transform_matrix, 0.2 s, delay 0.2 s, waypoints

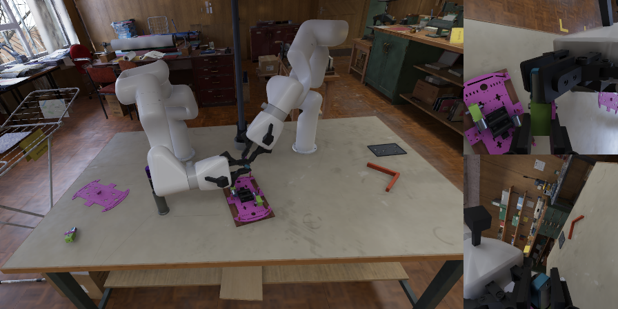R 537 -2 255, -25 97 1, 31 9 -95, 19. L 478 24 261, 32 -57 -76, -10 -82 57, 18. Camera 1165 10 724, -83 -6 -55, -2 100 -8
right matrix: 0.918 0.306 -0.252 0.537 0.237 0.087 0.968 -0.002 0.318 -0.948 0.007 0.255; gripper: 0.019
left matrix: 0.942 -0.103 0.319 0.478 0.104 -0.815 -0.570 0.024 0.319 0.570 -0.758 0.261; gripper: 0.018

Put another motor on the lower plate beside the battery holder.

right matrix: 0.916 0.311 -0.255 0.537 0.239 0.088 0.967 -0.003 0.323 -0.946 0.006 0.255; gripper: 0.036
left matrix: 0.943 -0.100 0.317 0.478 0.104 -0.816 -0.568 0.026 0.315 0.569 -0.759 0.261; gripper: 0.000
